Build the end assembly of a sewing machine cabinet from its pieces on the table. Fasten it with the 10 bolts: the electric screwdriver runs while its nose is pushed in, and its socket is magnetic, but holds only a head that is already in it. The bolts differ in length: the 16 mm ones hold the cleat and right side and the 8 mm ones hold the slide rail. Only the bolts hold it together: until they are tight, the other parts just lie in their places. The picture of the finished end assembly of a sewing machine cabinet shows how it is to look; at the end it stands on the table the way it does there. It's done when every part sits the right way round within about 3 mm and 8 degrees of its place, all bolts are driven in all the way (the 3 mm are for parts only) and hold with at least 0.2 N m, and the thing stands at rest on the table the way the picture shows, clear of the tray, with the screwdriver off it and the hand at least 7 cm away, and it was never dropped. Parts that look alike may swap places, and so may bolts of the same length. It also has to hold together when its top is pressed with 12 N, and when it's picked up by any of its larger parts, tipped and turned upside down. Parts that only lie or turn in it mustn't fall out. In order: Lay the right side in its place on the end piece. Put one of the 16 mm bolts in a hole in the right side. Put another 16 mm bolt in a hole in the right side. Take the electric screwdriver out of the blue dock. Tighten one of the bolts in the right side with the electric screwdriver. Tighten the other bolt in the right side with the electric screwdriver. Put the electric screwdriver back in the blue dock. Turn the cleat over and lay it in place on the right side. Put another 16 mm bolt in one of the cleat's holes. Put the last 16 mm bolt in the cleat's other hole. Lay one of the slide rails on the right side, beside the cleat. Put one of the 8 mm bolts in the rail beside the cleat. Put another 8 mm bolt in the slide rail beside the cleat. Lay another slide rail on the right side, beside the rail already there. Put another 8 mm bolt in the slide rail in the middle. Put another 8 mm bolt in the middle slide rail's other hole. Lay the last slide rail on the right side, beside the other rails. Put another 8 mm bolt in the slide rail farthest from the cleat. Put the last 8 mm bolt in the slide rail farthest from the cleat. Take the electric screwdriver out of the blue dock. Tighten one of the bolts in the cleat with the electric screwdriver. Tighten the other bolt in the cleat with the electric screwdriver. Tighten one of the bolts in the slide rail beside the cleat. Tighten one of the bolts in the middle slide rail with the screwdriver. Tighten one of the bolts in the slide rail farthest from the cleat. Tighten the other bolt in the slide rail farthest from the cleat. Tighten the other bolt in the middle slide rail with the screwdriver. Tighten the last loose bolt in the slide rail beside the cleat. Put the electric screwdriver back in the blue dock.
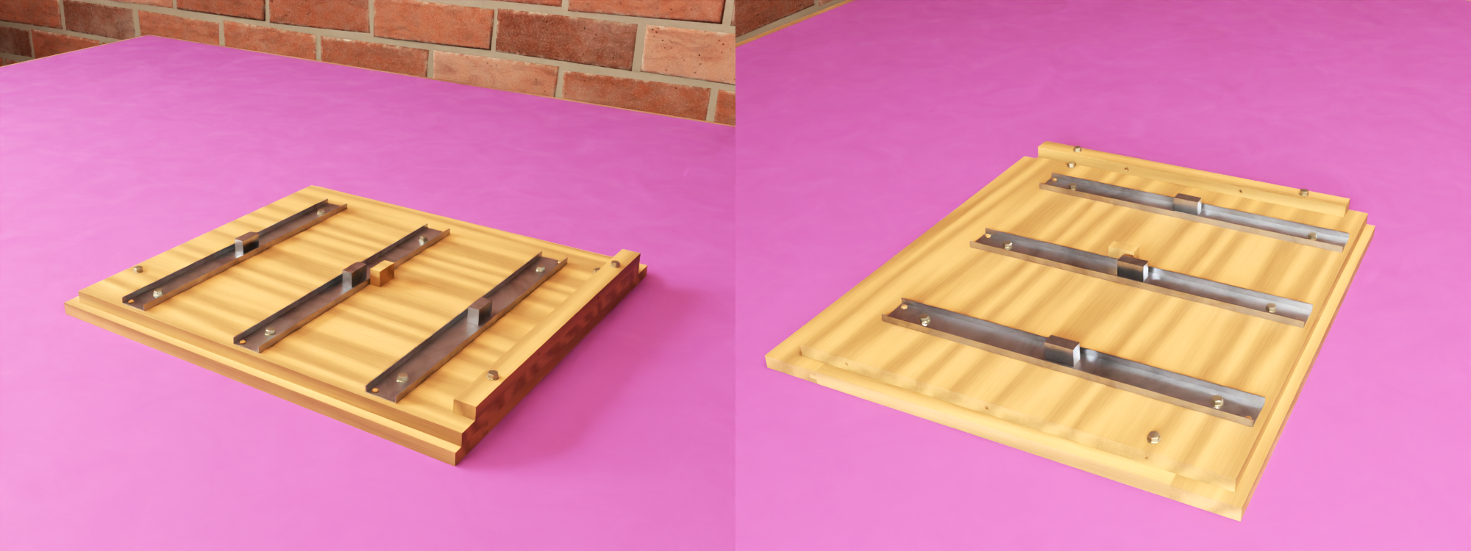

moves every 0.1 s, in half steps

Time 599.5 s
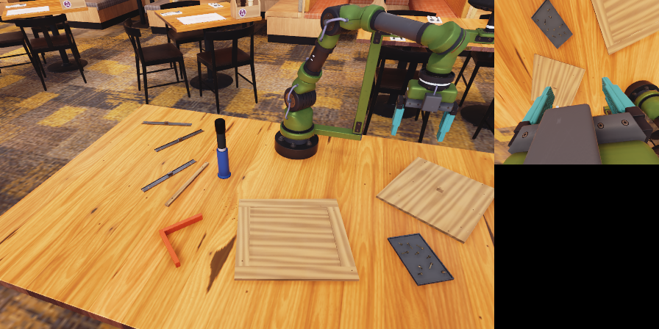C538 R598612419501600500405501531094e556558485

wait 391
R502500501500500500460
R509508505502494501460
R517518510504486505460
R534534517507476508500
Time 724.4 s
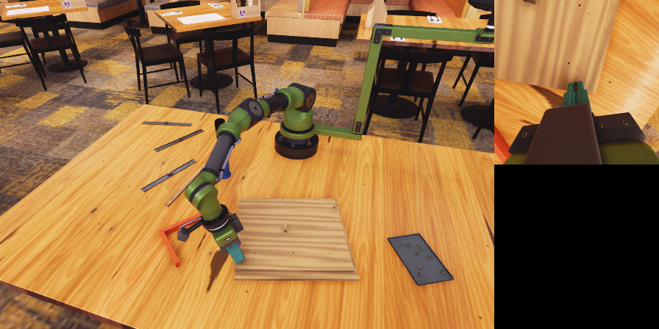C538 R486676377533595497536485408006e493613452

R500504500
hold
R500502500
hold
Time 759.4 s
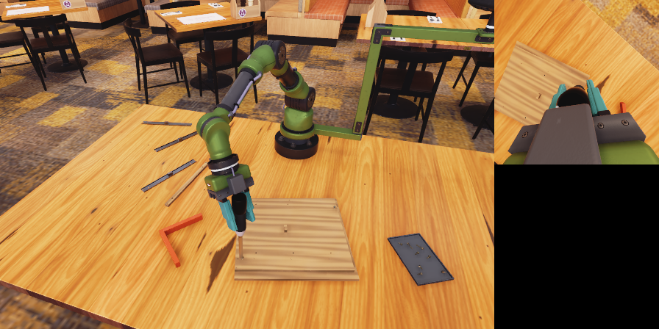C538 R490643376525589463418499443039e509575466

R502514501
hold
R503512499
hold
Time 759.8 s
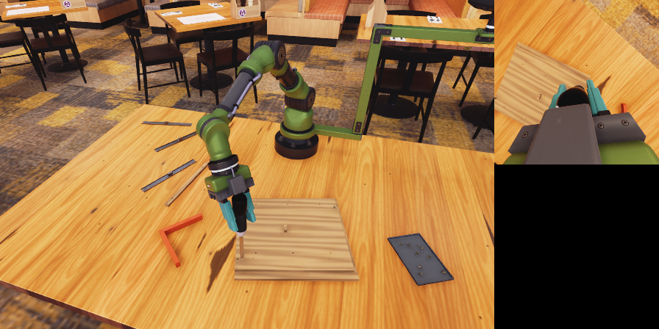C538 R490644376526589462418500443038e508575466

R498514503
hold
hold
hold
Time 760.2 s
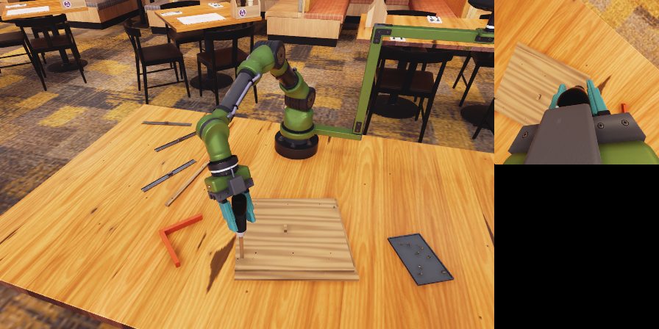C538 R490644376527589462418500443039e508575466

hold
hold
hold
hold
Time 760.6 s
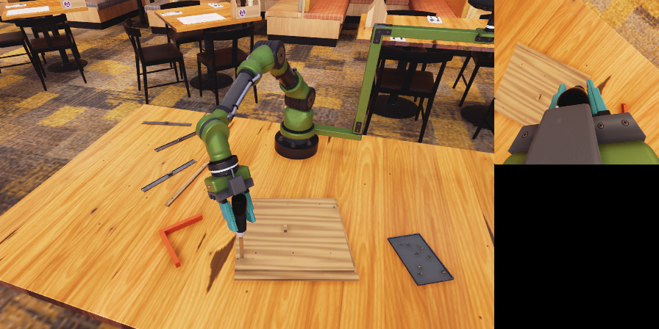C538 R490644376527589462418500443039e508575466

R499512502
hold
R499510502
hold
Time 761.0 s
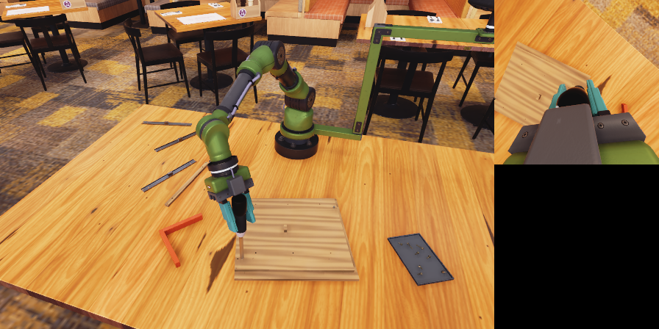C538 R490645376527589462418500443039e508575466

hold
hold
R499510502
hold
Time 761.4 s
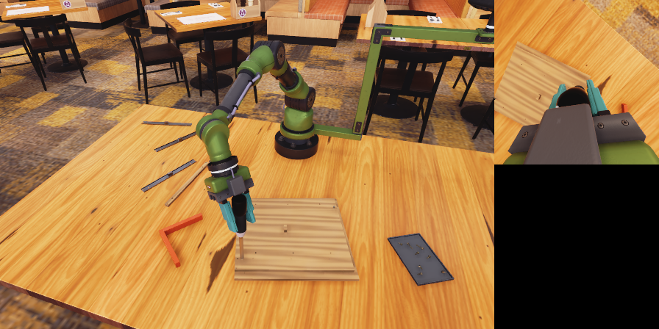C538 R490645376527589462418500443039e508575466

R499512502
hold
hold
hold
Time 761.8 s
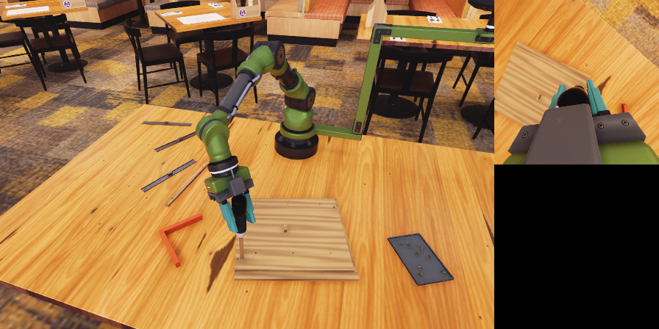C538 R490645376527589462418500443039e508575466

hold
hold
hold
R499512502
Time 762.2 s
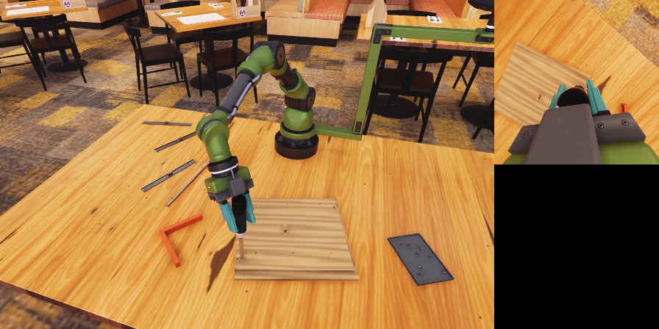C538 R490645376527589462418500443039e508575466

hold
hold
hold
hold
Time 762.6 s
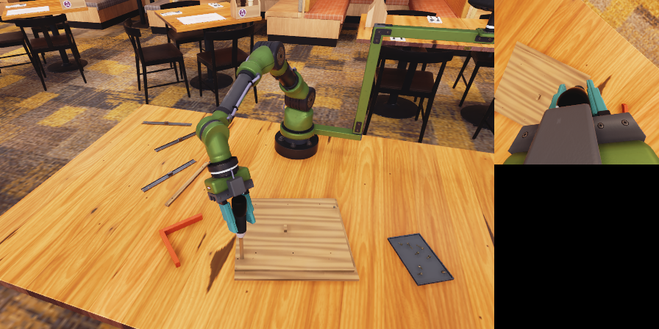C538 R490645376527589462418500443039e508576466

hold
hold
R499512502
hold
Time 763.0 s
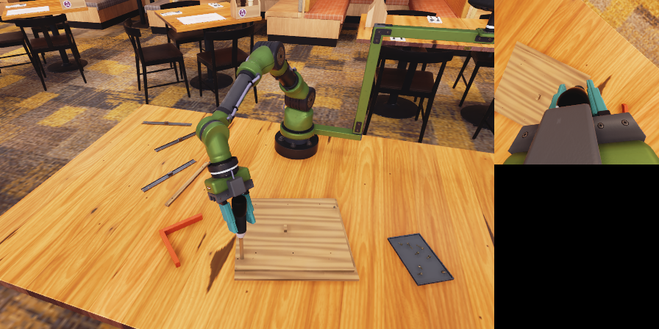C538 R490645376527589462418500443039e508576466

hold
hold
hold
hold
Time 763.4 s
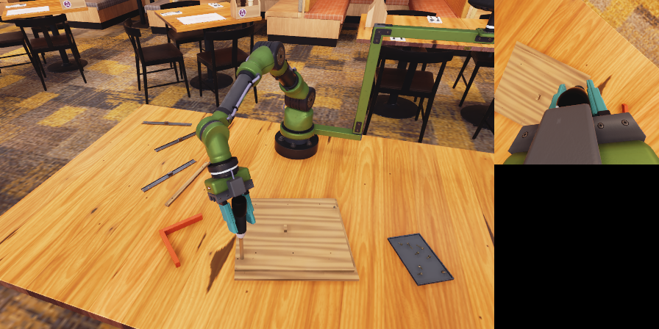C538 R490645376527589462418500443039e508576466

hold
hold
hold
hold
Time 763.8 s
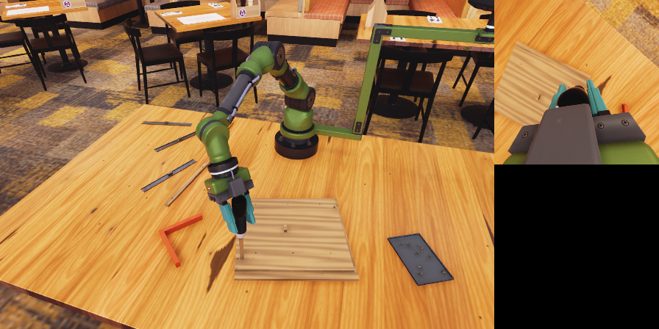C538 R490646376527589462418500443039e508576466

R499510502
hold
hold
hold
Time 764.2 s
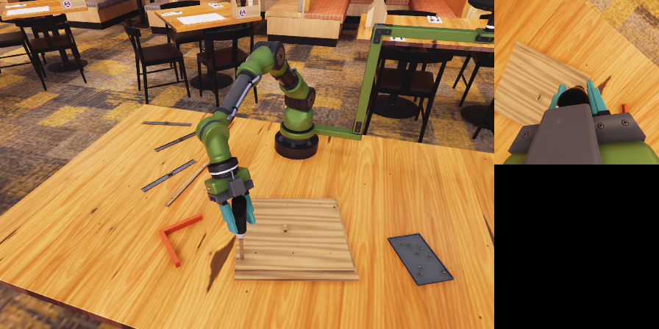C538 R490646376527589462418500443039e508576466

R499510502
hold
hold
hold
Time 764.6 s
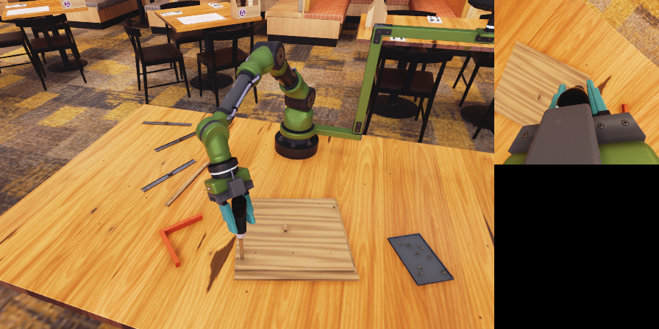C538 R490646376527589462418500443039e508576466

hold
hold
hold
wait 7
R499506502
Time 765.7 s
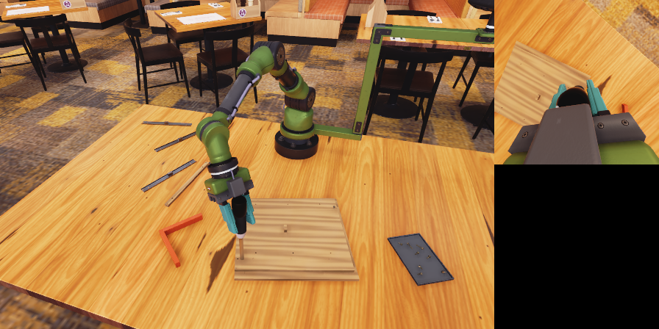C538 R490646376527589462418500443039e508576466

R501502503502498501500
R501498503502494501500
R501496503502492501500
R499494502502494501500
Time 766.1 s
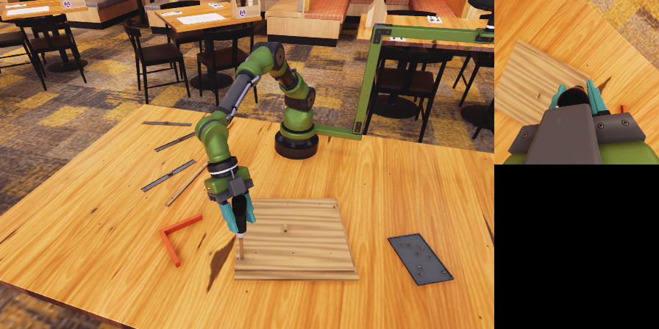C538 R490645376528589463420500440039e508576465

R499490502
hold
hold
hold
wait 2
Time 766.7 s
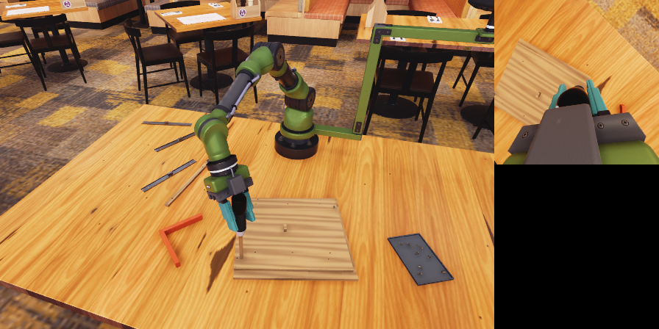C538 R490644376528589464421500439039e508576465

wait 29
R500496500
R500492500
R507486504
R515482511
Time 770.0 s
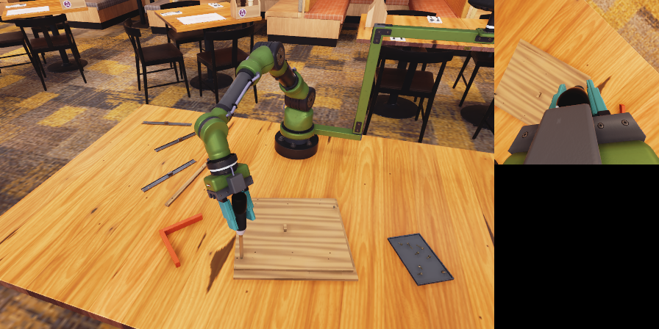C538 R490643377528589464421500439039e508575466

R530478520
R546476529
R564476541
R577478551500502500500
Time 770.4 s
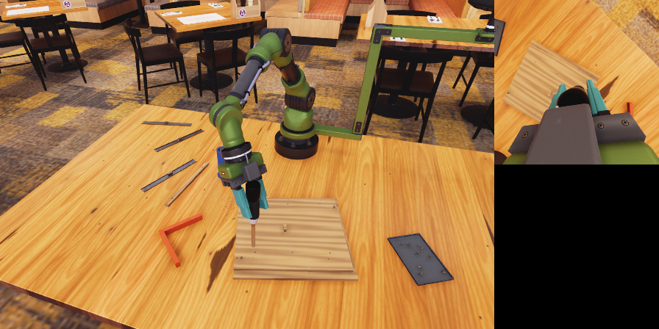C538 R500638382527589464421500439039e514567473

R584482558
R586486559
R587490557503500499500
R585492556503502499500
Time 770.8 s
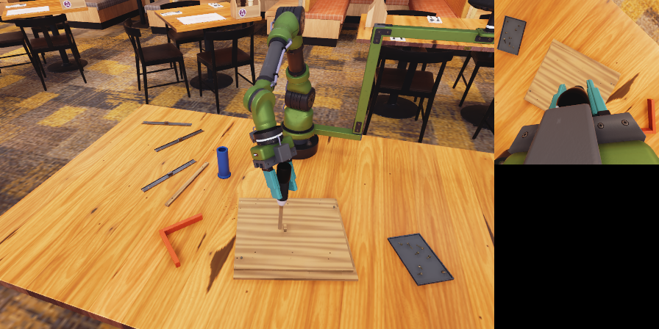C538 R518635395527589463420500440039e524558486

R585494556
R584498555
R585500556500502500500
R585504556
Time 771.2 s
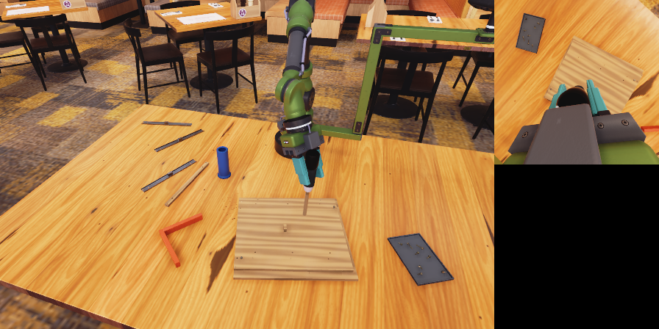C538 R536635406526589463419500442039e534553498

R586508554
R582512554501500498500
R570512547
R555512536
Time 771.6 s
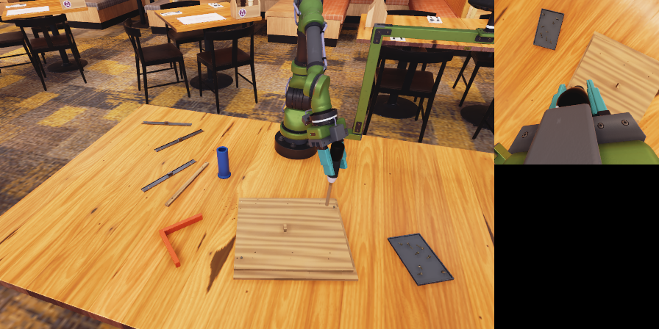C538 R553638417526589463418500442039e540551508

R537510524500502500500
R522506515
R509502508
R503500502
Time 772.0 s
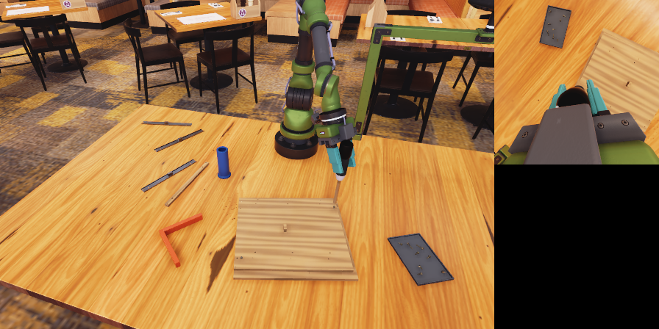C538 R559639421526589462418500443039e541551511

hold
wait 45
R500500500
R498504499
R497508501
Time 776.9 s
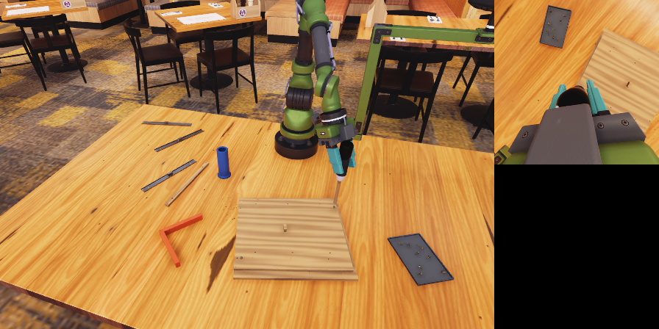C538 R559640421526589462418500443039e541551511

R499510502
R499508502
R500506500
R500504500
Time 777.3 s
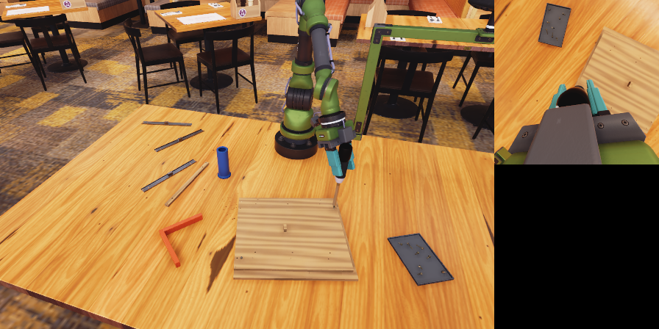C538 R558642421526589462418500443039e540551510

hold
hold
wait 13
R500500500
R500502500
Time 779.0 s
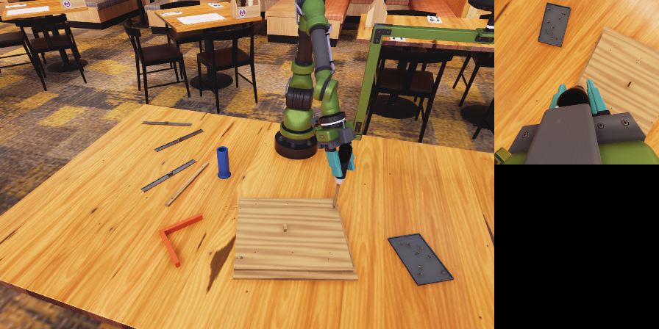C538 R559642421526589462418500443039e540551509

R499504502
R499504502
R500504500
R500508500
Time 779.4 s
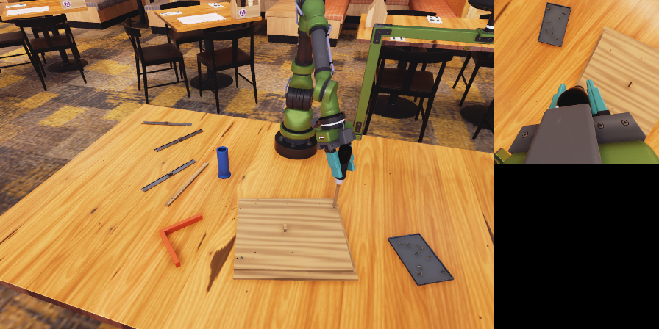C538 R559643421526589462418500443039e540551509

R500510500
hold
R499508502
R499510502
